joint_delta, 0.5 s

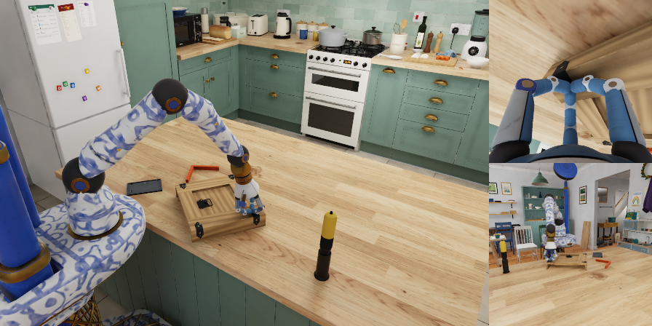R joints 44 45 15 103 -27 24 -98, 501 -277 57, 18 -12 -98, 5 99 -11, 0, tips 0 -8 132, 8 4 133, -6 3 132. Torso joints 533. Base. Camera -385 -884 868, 71 51 -49, 58 -81 0

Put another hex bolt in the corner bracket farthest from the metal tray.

R499501499500500499501511t500494500i504502500m494503500
